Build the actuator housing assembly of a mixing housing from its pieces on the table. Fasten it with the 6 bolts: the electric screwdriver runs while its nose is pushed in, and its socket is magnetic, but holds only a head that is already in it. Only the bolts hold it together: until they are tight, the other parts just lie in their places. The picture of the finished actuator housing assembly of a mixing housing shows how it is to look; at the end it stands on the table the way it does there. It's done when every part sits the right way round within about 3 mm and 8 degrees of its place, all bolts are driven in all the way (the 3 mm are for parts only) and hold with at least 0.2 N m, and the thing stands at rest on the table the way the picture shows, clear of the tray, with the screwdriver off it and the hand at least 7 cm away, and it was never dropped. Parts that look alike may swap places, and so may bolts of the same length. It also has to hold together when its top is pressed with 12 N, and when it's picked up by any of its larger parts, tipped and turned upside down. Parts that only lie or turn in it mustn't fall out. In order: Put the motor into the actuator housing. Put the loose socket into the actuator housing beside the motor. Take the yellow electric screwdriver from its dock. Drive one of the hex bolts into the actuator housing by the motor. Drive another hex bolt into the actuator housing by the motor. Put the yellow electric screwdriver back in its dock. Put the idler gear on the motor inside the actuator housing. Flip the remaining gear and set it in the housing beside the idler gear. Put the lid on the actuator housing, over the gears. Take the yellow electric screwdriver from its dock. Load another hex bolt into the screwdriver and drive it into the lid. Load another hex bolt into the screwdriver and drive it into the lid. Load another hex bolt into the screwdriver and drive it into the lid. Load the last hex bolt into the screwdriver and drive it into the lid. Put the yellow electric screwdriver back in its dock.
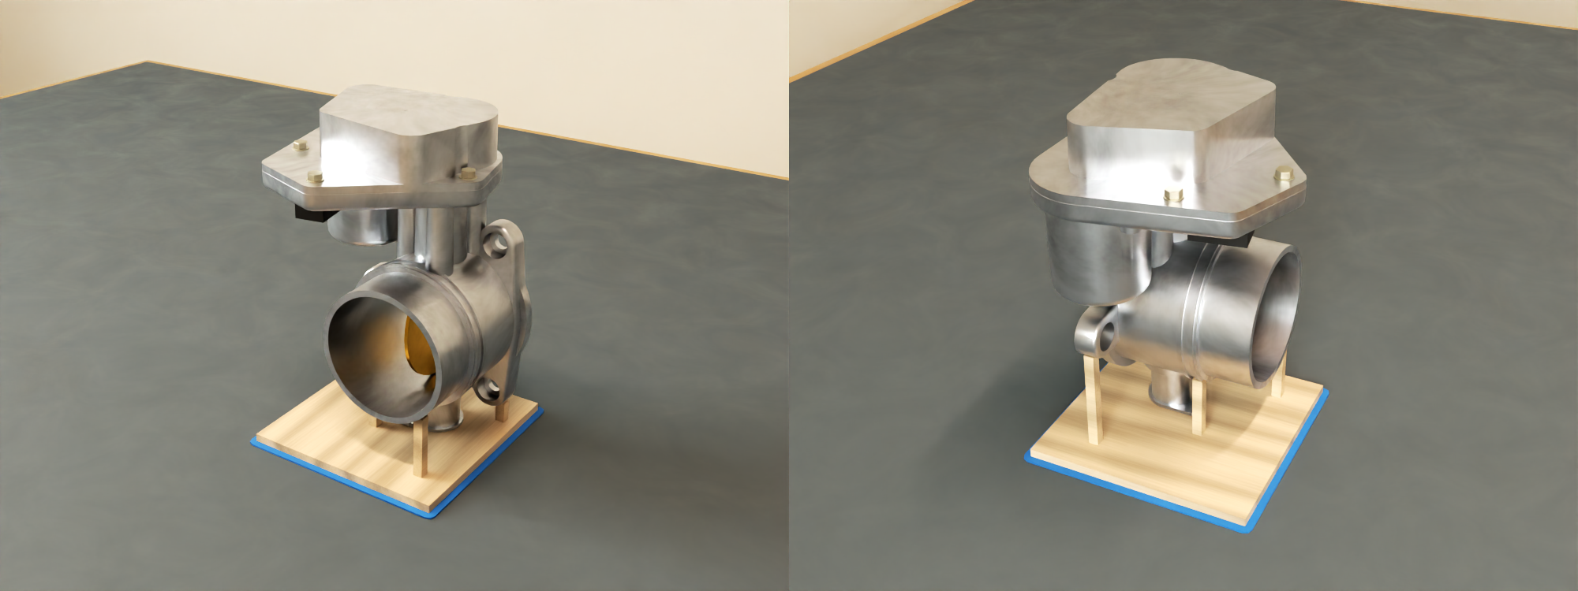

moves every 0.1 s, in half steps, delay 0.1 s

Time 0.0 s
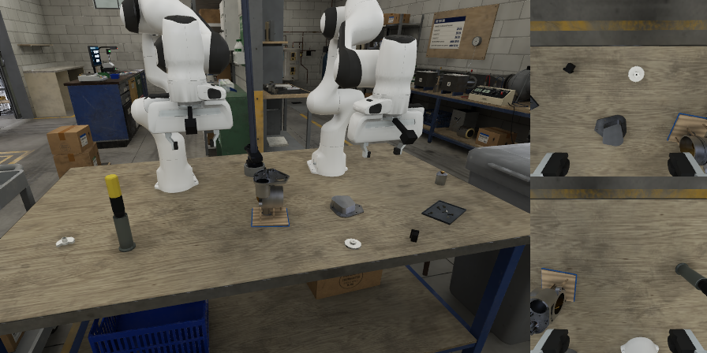C524 R453555437500600500402500479080e406473544 L578565447500600500402500479080e578477562

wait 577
L502500502500500500460
L511504511500498500460
L524508523500496500460
L544516541500494500464
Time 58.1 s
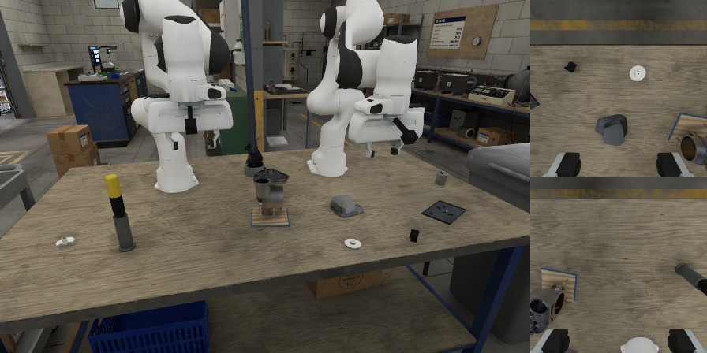C524 R453555437500600500402500479080e406473544 L580566450501600500402500478047e578477564

L563522555500490500500
L574526564500488500500
L577528568500488500500
L575528570500488500500
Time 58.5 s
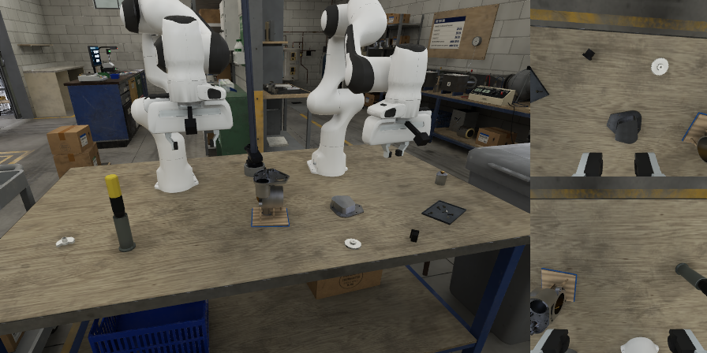C524 R453555437500600500402500479080e406473544 L595572463500600500404500471026e580474572

L577530572500488500500
L575530574500488500500
L577532574500488500500
L575532574500488500500
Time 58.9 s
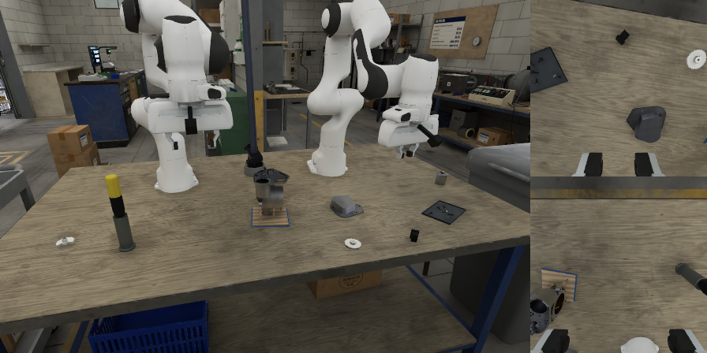C524 R453555437500600500402500479080e406473544 L609577476500600499407500463026e581473578

L573530574502488498500
L575530574502488498500
L575530574500488500500
L575530574500488500500
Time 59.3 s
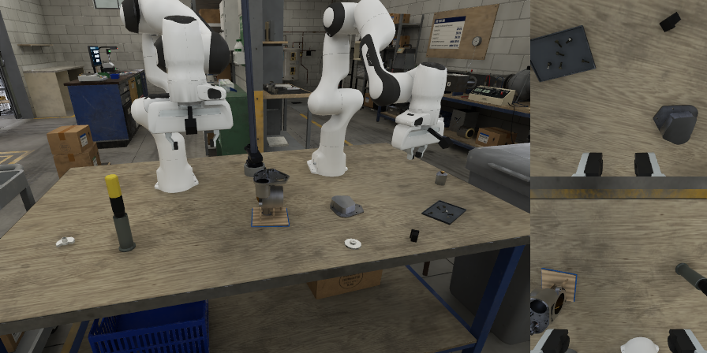C524 R453555437500600500402500479080e406473544 L625584492500600500411500455026e582472584

L575528572500488498500
L573530572500488498500
L573530572500488500500
L575534574502488500500
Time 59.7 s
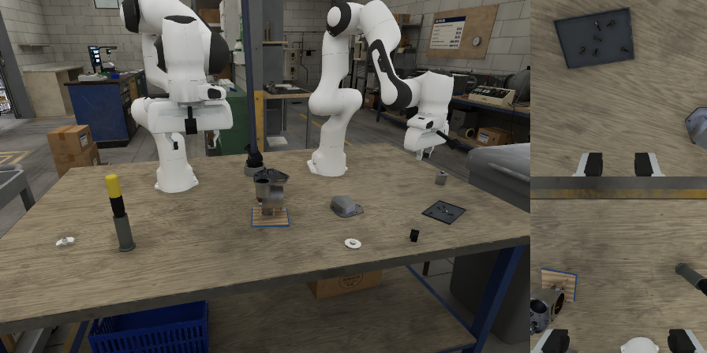C524 R453555437500600500402500479080e406473544 L643591509500600499415500447026e585472587

L579534573502488500500
L579532573500488498500
L579526571500488498500
L577526570500488498500
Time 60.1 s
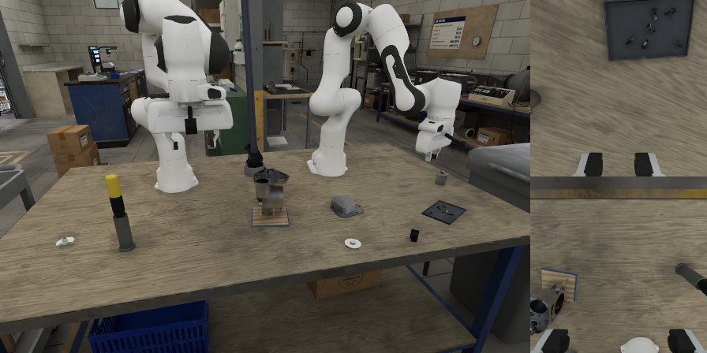C524 R453555437500600500402500479080e406473544 L660598525500600500420500440026e590473584

L579528571500488498500
L579530571500488500500
L577532572502488500500
L575532574502488498500
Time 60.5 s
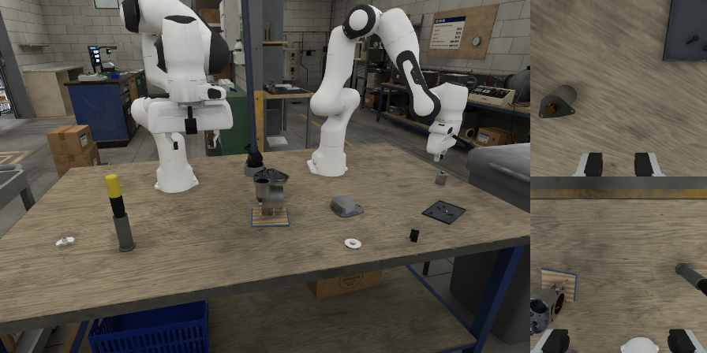C524 R453555437500600500402500479080e406473544 L677604540499600500425499433026e598476578

L569534571500488498500
L558536558500490498500
L544538541500492498500
L524534521
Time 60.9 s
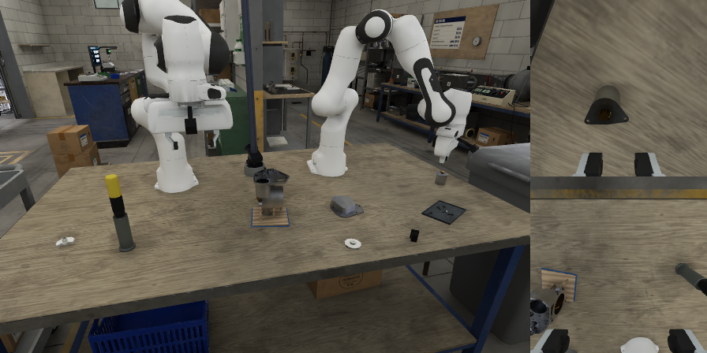C524 R453555437500600500402500479080e406473544 L689612552500600500430500428026e608481571

L509526507
L502514500
hold
hold
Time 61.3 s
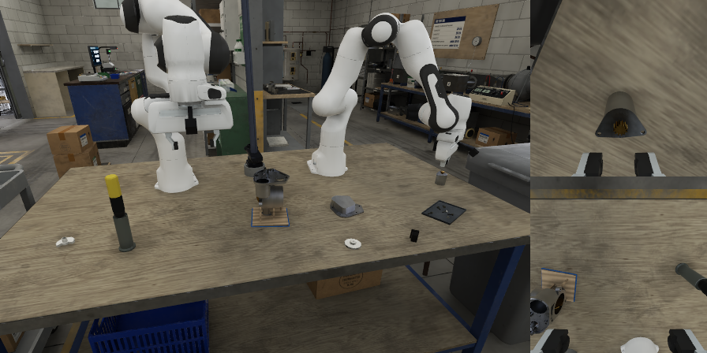C524 R453555437500600500402500479080e406473544 L691615554500600500431500428026e611483569

hold
hold
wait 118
L500504498
L500512498
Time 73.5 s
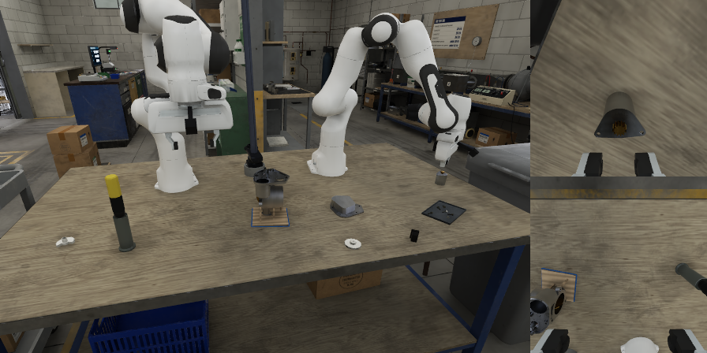C524 R453555437500600500402500479080e406473544 L691615553501600500431500428026e611483569

L500522498
L500528498
L500528498
L502526498
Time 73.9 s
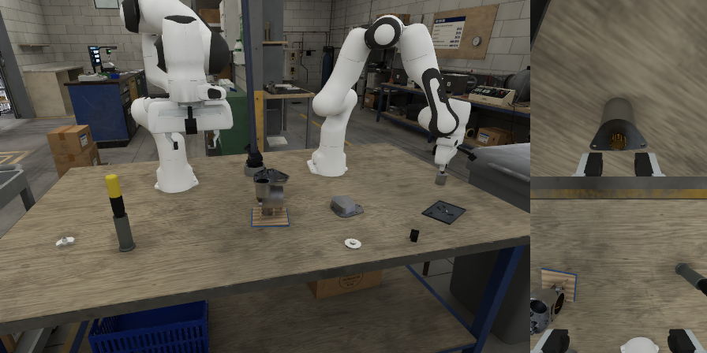C524 R453555437500600500402500479080e406473544 L691621553500600500431500428026e614485566

L502522498
L500516500
L500508500
hold
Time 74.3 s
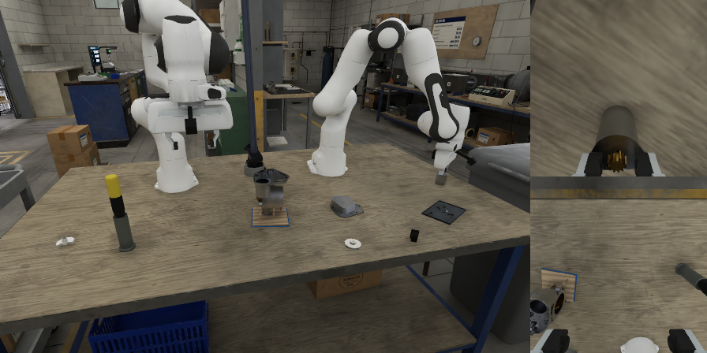C524 R453555437500600500402500479080e406473544 L691624553500600500431500428026e616487565

hold
L500500500500500500494
hold
L500500500500500502494
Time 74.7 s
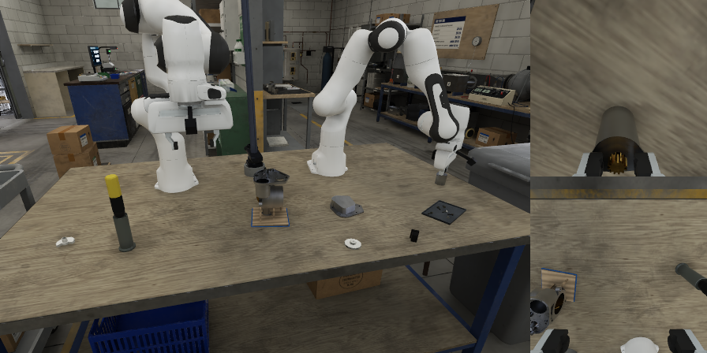C524 R453555437500600500402500479080e406473544 L691624553500600500431500428020e616487564

L500500500500500500494
L500500500500500500500
L498500500500500500495
hold
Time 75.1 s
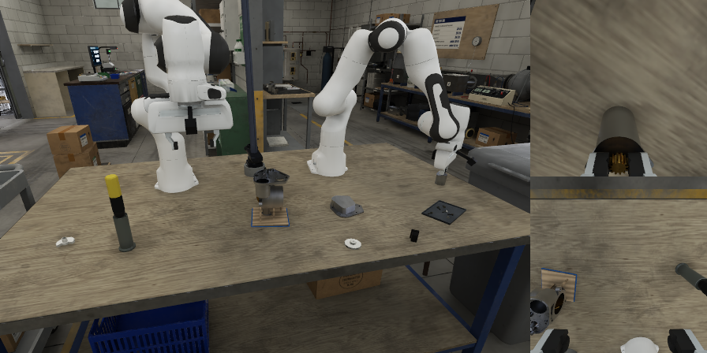C524 R453555437500600500402500479080e406473544 L691624553500600500431500428015e616487565

L498500500500500500495
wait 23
L500500500500500500490
L500494500
L498484498
L491468491500502500500
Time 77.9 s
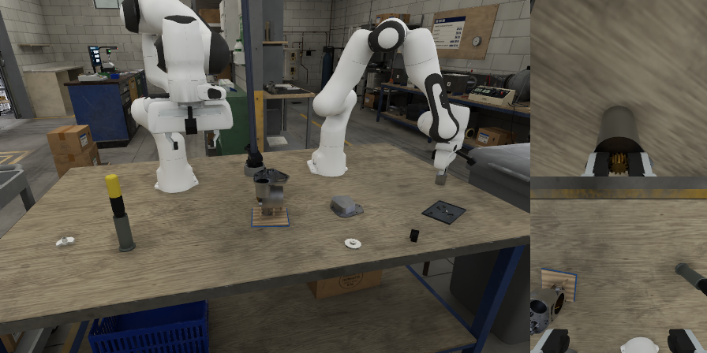C524 R453555437500600500402500479080e406473544 L691624553500600500431500428014e616487565

L480456484500506500500
L457450469502512500500
L436450459502518502500
L423454448502522502500
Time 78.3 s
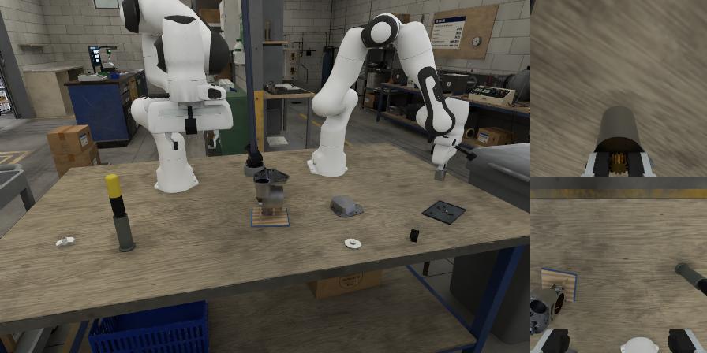C524 R453555437500600500402500479080e406473543 L684615548500600501427501432014e606480570

L419456443502524502500
L416456441502526502500
L413456443502526504500
L413460445502524504500
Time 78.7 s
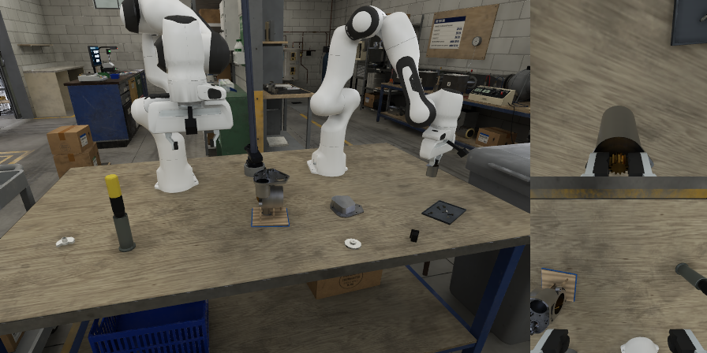C524 R453555437500600500402500479080e406473543 L669608538500600502417501444014e597475578

L413462445502524504500
L413462449502526504500
L411460451502526504500
L411460451502526502500
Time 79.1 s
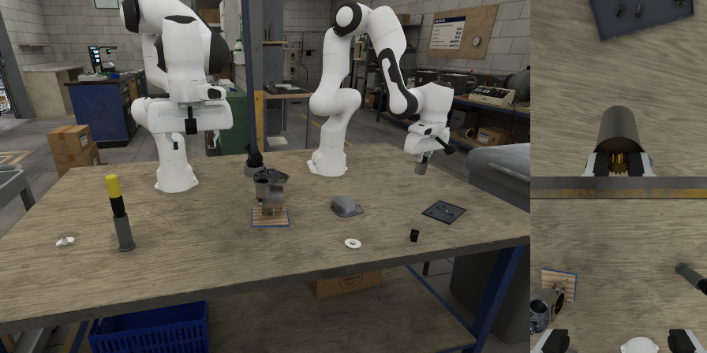C524 R453555437500600500402500479080e406473543 L650600527498600504408500461014e588473588

L411462449502526502500
L409464450502528504500
L409462450502528504500
L406464452502526504500
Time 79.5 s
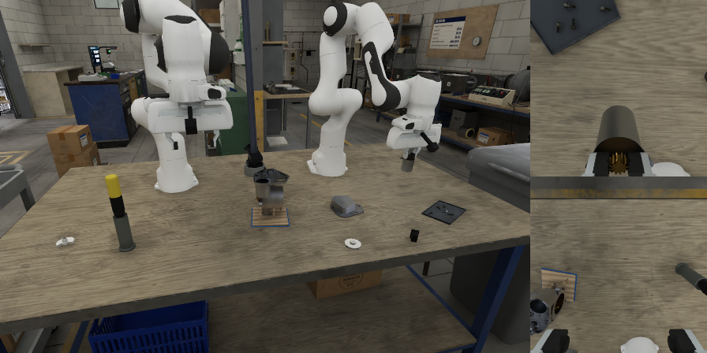C524 R453555437500600500402500479080e406473544 L628592516498600506402499482014e580472597

L406466454502526504500
L402468454501528506500
L400468451499528506500
L400470453502526504500
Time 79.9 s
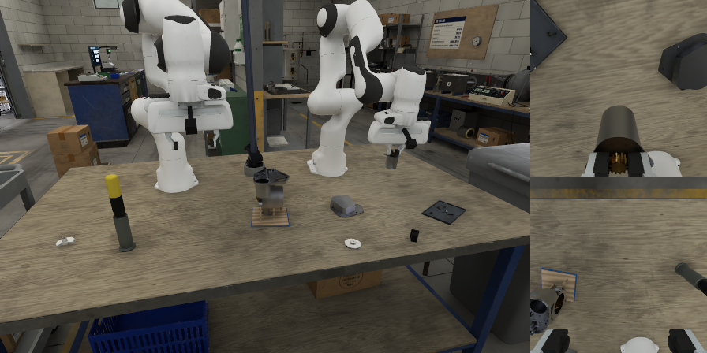C524 R453555437500600500402500479080e406473544 L608585506496600508400496501014e578472599

L400472455502526504500
L398474457501528506500
L398476459499528506500
L399476461499528506500
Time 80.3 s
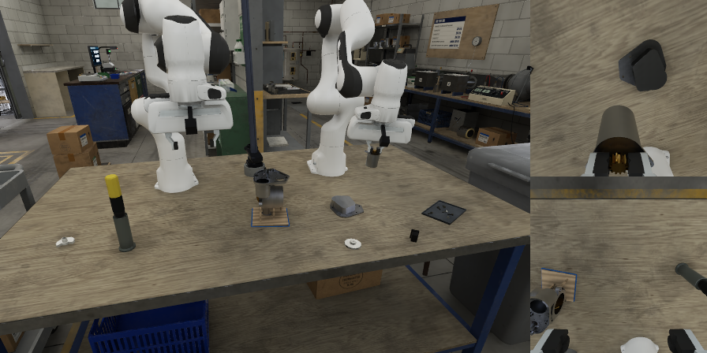C524 R453555437500600500402500479080e406473544 L587580497495599510402494521014e577472597

L401478464501528506500
L399480463501528506500
L395484463501528506500
L395484467499528506500
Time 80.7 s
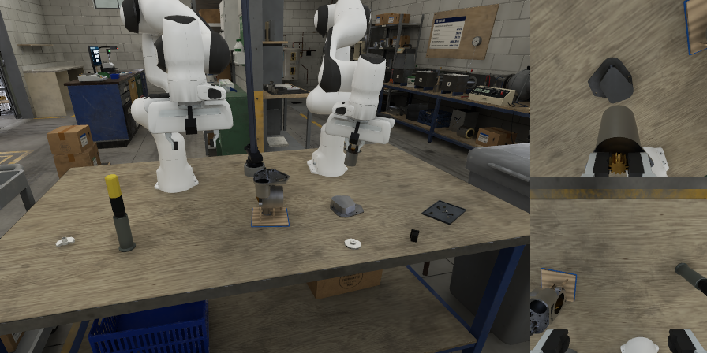C524 R453555437500600500402500479080e406473544 L566576490494599512409490540014e576472590

L397484469499528506500
L395484469499528506500
L391486469501528506500
L390490471501528506500
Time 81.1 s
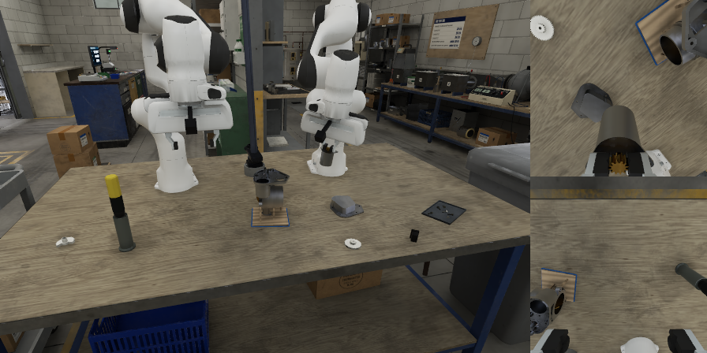C524 R453555437500600500402500479080e406473544 L543573484493599513420487558014e573473581

L392494473499526506500
L392496475499526506500
L392496477499528508500
L392498479501528508500
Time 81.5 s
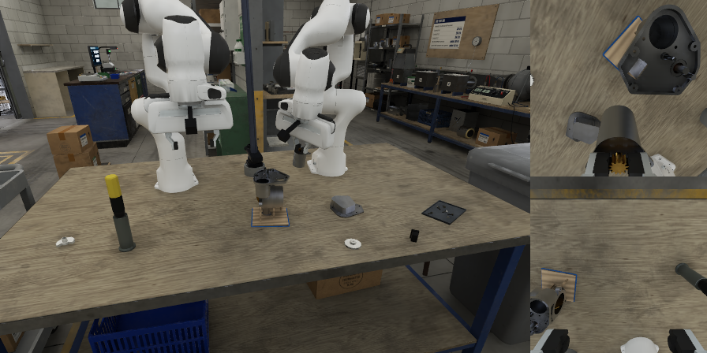C524 R453555437500600500402500479080e406473544 L520572478493599515434484573014e568475570

L397500481499526508500
L415508483499522506500
L437514485500516504500
L465516490500508502500
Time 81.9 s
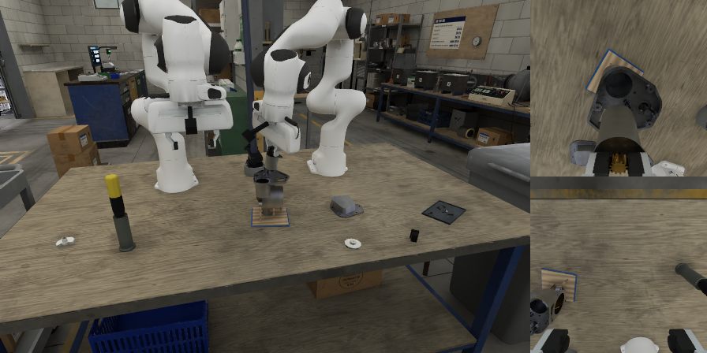C524 R453555437500600500402500479080e406473544 L500574475491598517449481584014e562479560

L484512496500504502500
L496506500
hold
hold
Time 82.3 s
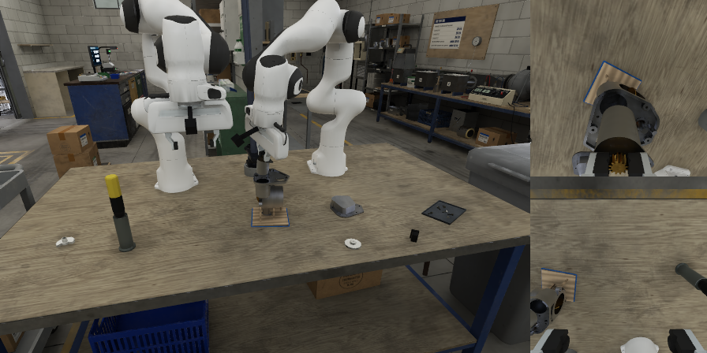C524 R453555437500600500402500479080e406473544 L497577474491598518451480585014e561480559

hold
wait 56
L500500500
L500512500
L500524502502502498500
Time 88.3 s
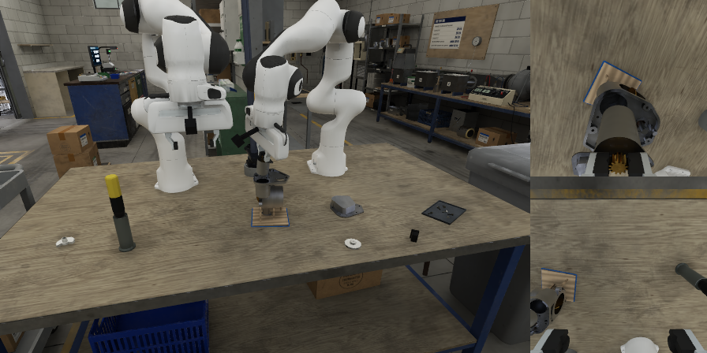C524 R453555437500600500402500479080e406473544 L497577474491598517451480585014e561481558

L500526504502504498500
L498520504
L498514502
L500510500
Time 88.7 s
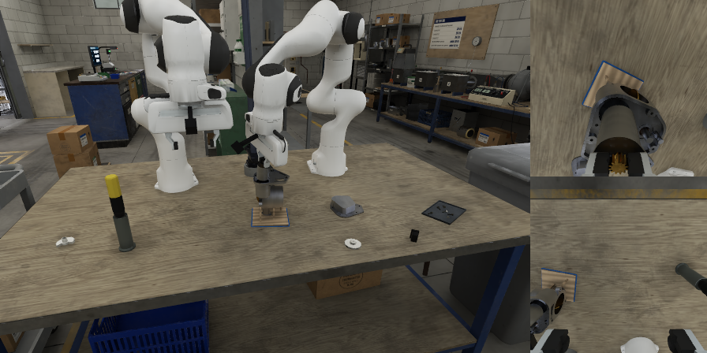C524 R453555437500600500402500479080e406473544 L497582475492598518453480586014e560482556

L502504498
L502502498
L502500498
L502498498
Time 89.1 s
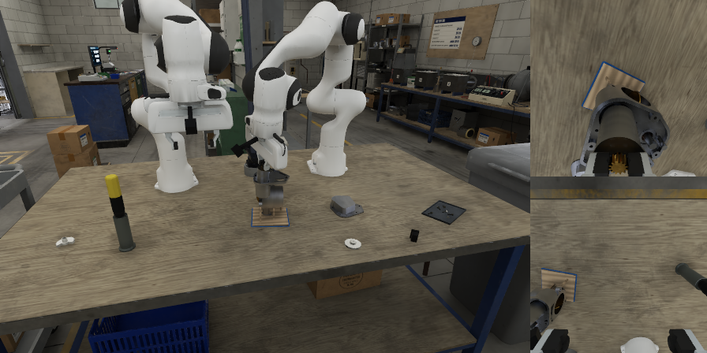C524 R453555437500600500402500479080e406473544 L497584474492598518453480586014e560482556

L502498496498500498500
L500500498496500498500
L498502502492500495500
L498504504489500493500
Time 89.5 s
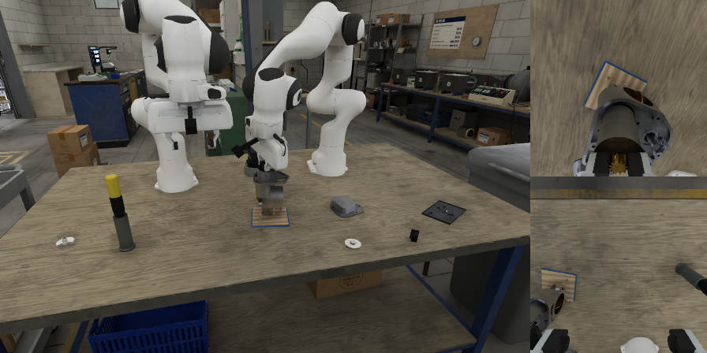C524 R453555437500600500402500479080e406473544 L497585474493598516452482586014e560482556

L497504506487500493500
L497504506487500493500
L495506508487500493500
L495508508487502493500
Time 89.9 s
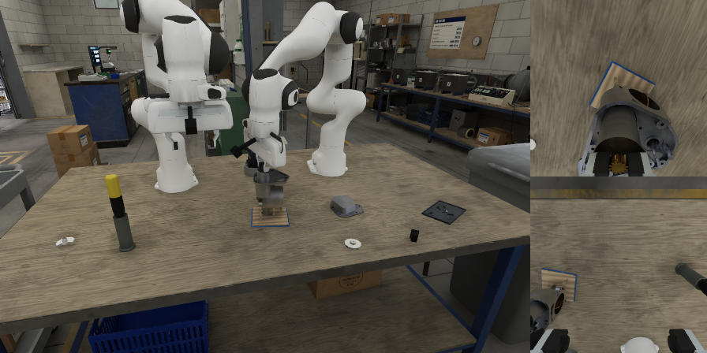C524 R453555437500600500402500479080e406473544 L496586475499600507451494587014e559481559

L495504506492502495500
L498498502498500498500
hold
hold
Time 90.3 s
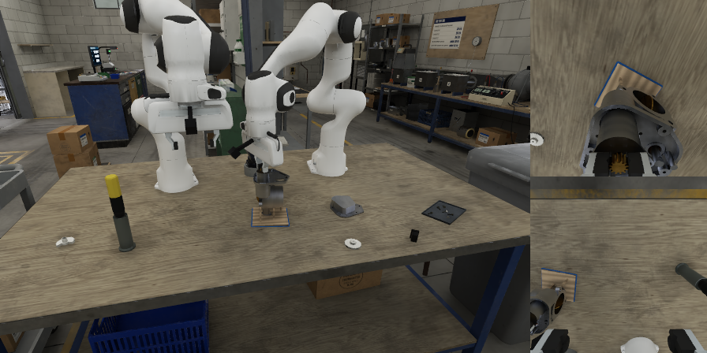C524 R453555437500600500402500479080e406473544 L496587476502600502452499588014e559481559

hold
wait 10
L500502500
L500512500
L500520500500502500500
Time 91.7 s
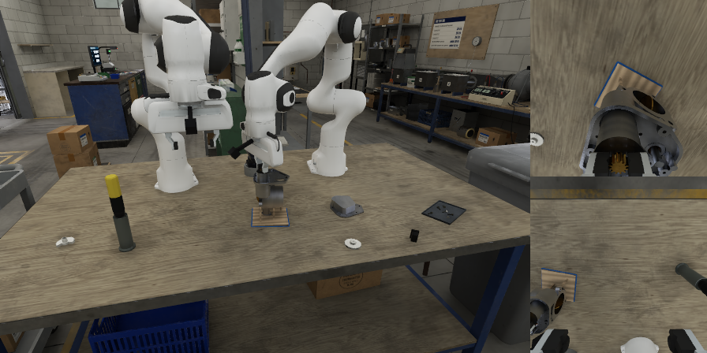C524 R453555437500600500402500479080e406473544 L496588476502600502452499588014e559481559

L500522500
L500520502
L500520502
L500514502500502500500
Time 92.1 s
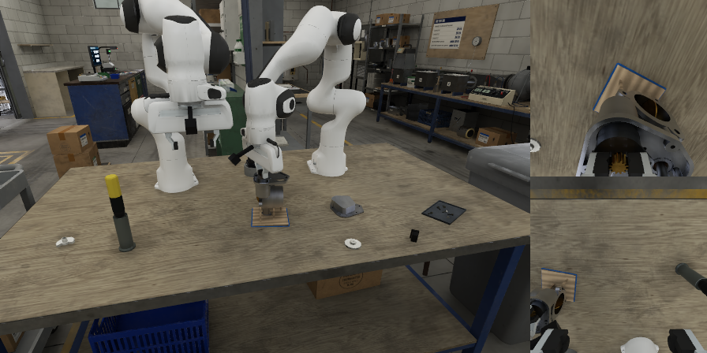C524 R453555437500600500402500479080e406473544 L496593476502600501453500588014e558482556

hold
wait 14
L500500502
L500502500
L500504500
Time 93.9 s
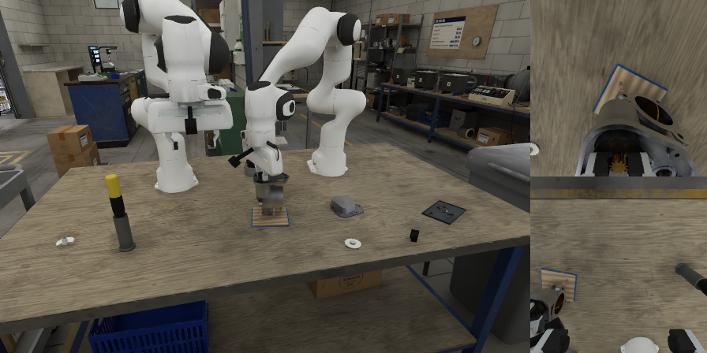C524 R453555437500600500402500479080e406473544 L496595476502600501453500588014e558483556

L500504500
L500502500
hold
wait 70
L500502500500500498515
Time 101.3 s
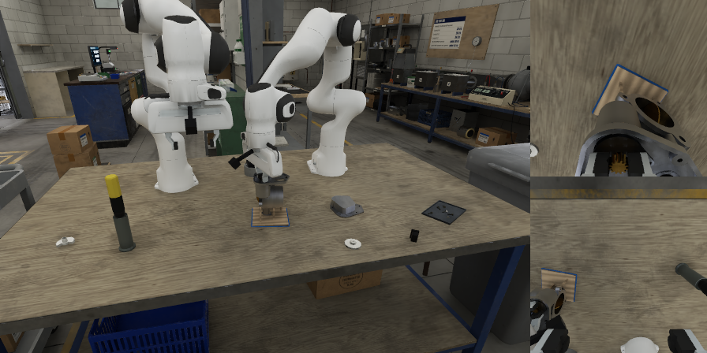C524 R453555437500600500402500479080e406473544 L496596476502600502453500588014e557483555

L500502500500500498510
hold
hold
hold
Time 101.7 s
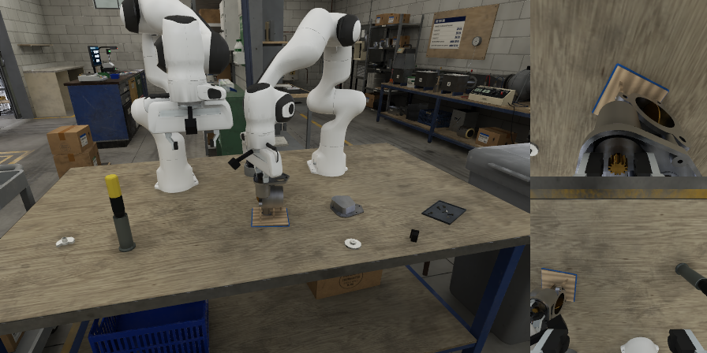C524 R453555437500600500402500479080e406473544 L496596476503600502453500588024e557483555

hold
L500496502
L500490502
L500476500
L504462498
L516452498498498502507
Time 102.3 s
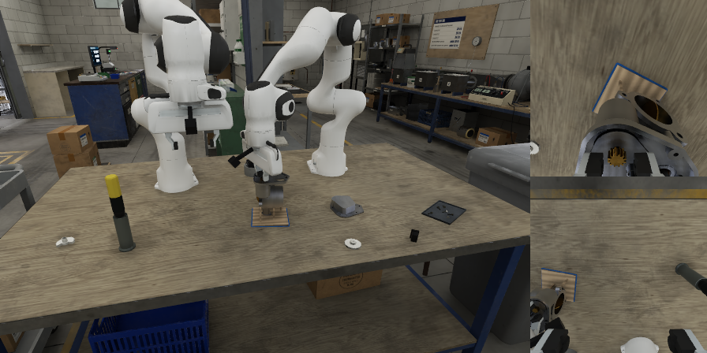C524 R453555437500600500402500479080e406473544 L496592476503600502453500588024e558482557

L537450496496494502500
L559454490496490504500
L580460486493488505500
L594464486491486505500
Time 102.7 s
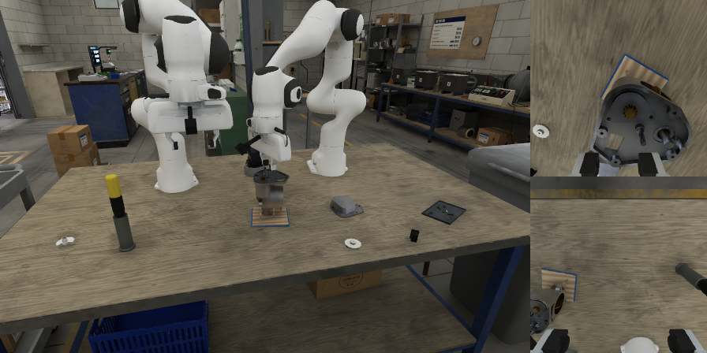C524 R453555437500600500402500479080e406473544 L505582475501600498449502586031e564477566

L600470484489484505500
L605476481489482505500
L606484483491484505500
L606492485491484505500
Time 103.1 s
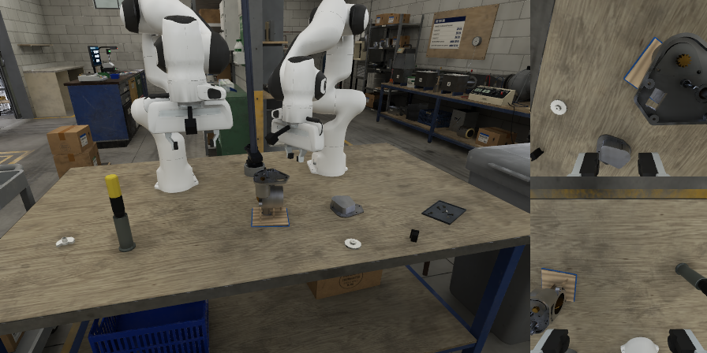C524 R453555437500600500402500479080e406473544 L527576471497600491439506579031e570474575

L604500485489484507500
L602508482489484507500
L603514480491482507500
L601524480491482507500
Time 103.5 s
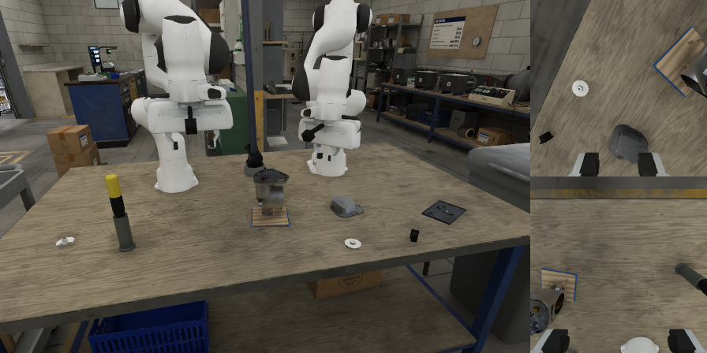C524 R453555437500600500402500479080e406473544 L549577467493598483430507571031e574473578

L599532480491484507500
L596540482491486507500
L596544484491486507500
L594548486491484507500
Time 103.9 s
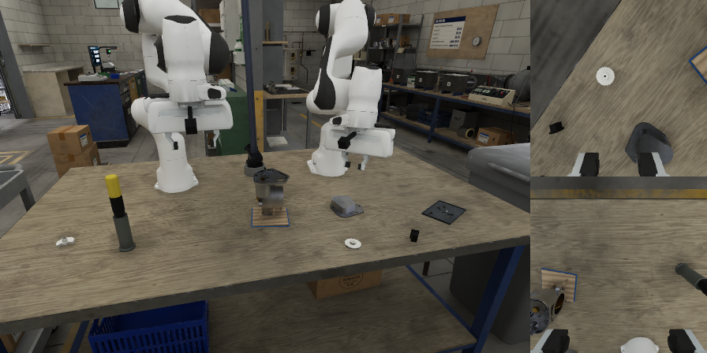C524 R453555437500600500402500479080e406473544 L567583463490597477423507563031e576474574

L594552486491484507500
L590556485493486507500
L586562487493486505500
L580566486493488505500
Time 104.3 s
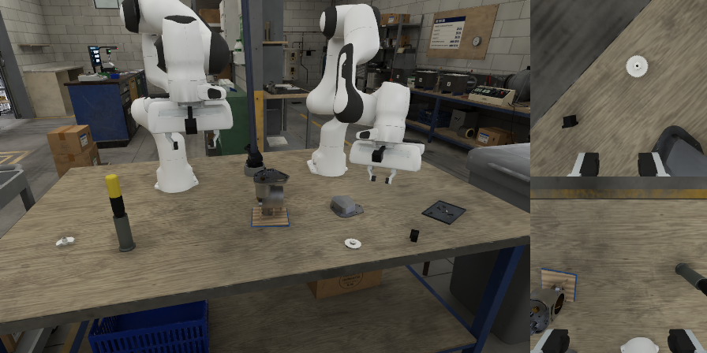C524 R453555437500600500402500479080e406473544 L587593460487595470416505554031e578477564

L578570488493488507500
L577572490493488507500
L577574490493488507500
L569572491495490508500
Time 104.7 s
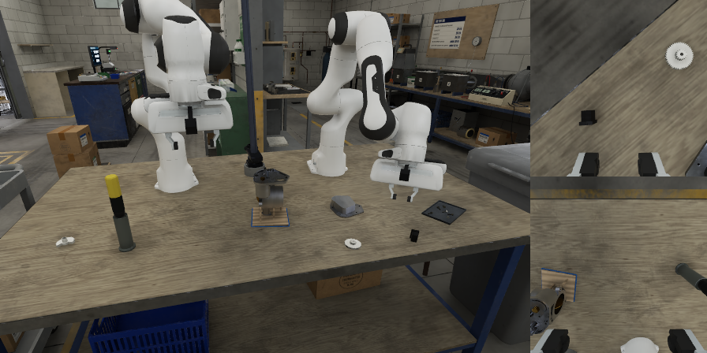C524 R453555437500600500402500479080e406473544 L607610457485592464411503546031e587486547

L553568491495492506500e535544449
L529552493
L511536495498496500500
L502518496500498500500
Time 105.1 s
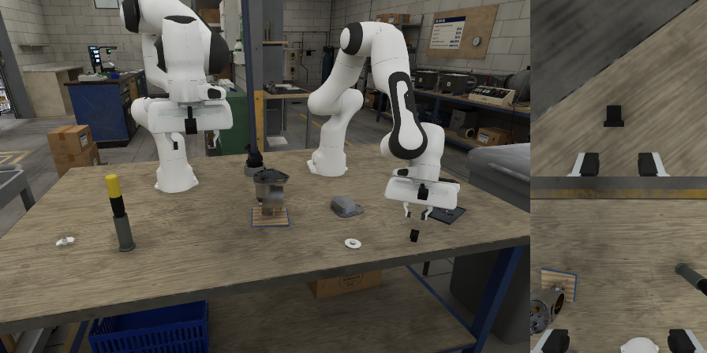C524 R453555437500600500402500479080e406473544 L616623456483591461409501541031e592493539

L498508498
hold
L500500500
hold
